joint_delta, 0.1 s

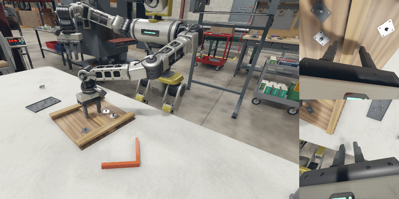R joints 128 61 -122 111 107 -86 9, 401 -292 261, 0 0 -100, 57 -82 0, 22. L joints 67 -7 -84 52 67 -83 144, 480 -72 33, 0 0 -100, 99 -11 0, 57. Torso joints 400. Base. Camera 857 522 481, -73 -49 -48, -58 82 4

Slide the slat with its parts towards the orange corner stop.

R501500501500501499500500 L503495476483517521496500 T499 B500500500
